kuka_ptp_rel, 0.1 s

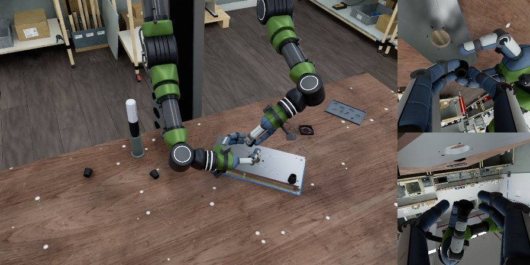R joints 21 23 40 89 -74 151, 571 -165 885, -10 98 -15, -99 -9 5, 48, tips 0 -33 145, 12 31 146, -12 32 146. L joints -23 42 37 62 -74 111, 577 -156 908, -34 -32 -89, 14 -95 28, 13, tips 0 14 145, 12 -15 146, -12 -18 146. Torso joints 700. Base. Camera 1125 -775 1683, -59 44 -68, 58 81 2

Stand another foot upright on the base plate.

R: PTP_REL {A1 1.17, A2 0.96, A3 -1.28, A4 -0.43, A5 -1.00, A6 -0.77}
R: GRIP(46.8)
R: SET_thumb({thumb_x 0.0, thumb_y 1.1, thumb_z 0.0})
L: PTP_REL {A1 0.57, A2 -0.01, A3 1.28, A4 -1.25, A5 -0.94, A6 0.80}
L: GRIP(0.0)
